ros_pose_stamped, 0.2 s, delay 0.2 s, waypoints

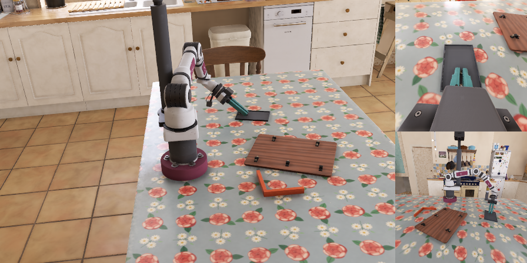R 283 409 17, 72 -33 -61, -41 -91 1, 6. Camera 45 -1306 819, 1 89 -46, 100 -4 -7
pose: {position: {x: 0.2828, y: 0.4086, z: 0.0171}, orientation: {x: 0.877, y: -0.187, z: 0.433, w: 0.095}}
gripper: {position: 0.0061}

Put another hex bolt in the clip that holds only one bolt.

pose: {position: {x: 0.2848, y: 0.4061, z: 0.0346}, orientation: {x: 0.878, y: -0.187, z: 0.430, w: 0.094}}
gripper: {position: 0.0001}
